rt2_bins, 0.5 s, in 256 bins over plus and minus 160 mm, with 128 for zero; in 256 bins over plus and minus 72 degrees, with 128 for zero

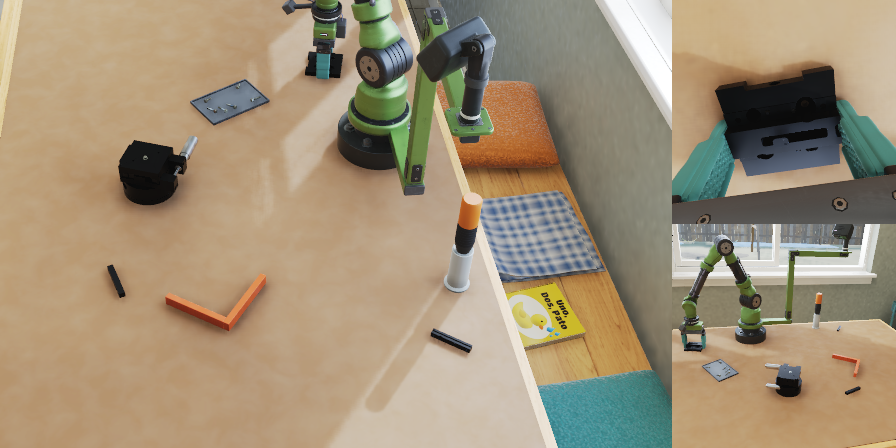R 76 -289 13, 0 0 -100, -22 -98 0, 82. Camera 364 1585 1354, -13 -70 -70, -99 14 4

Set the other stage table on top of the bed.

0 134 128 149 128 128 129 61
